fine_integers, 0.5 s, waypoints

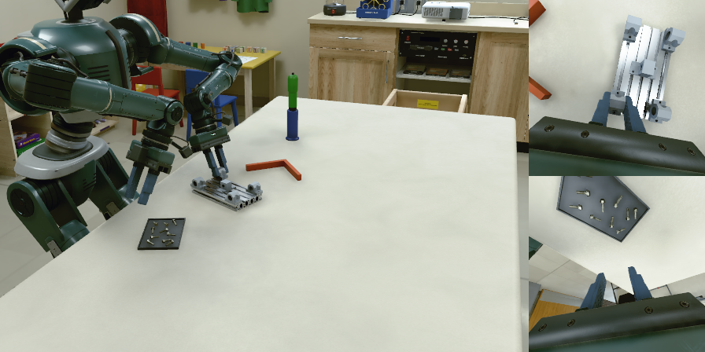R 336 -248 124, -18 -46 -87, 93 -37 0, 40. L 366 123 44, 39 -16 -91, -37 -93 0, 24. Base. Camera 1052 -1245 682, -34 85 -39, 93 37 -1
33600,-24804,12378,23036,15660,-6148,4037,36602,12348,4397,29364,-5641,6416,2350,0,0,0

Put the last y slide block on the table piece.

33609,-24783,12394,23048,15680,-6134,4037,36561,12380,3852,29363,-5643,6412,40,0,0,0
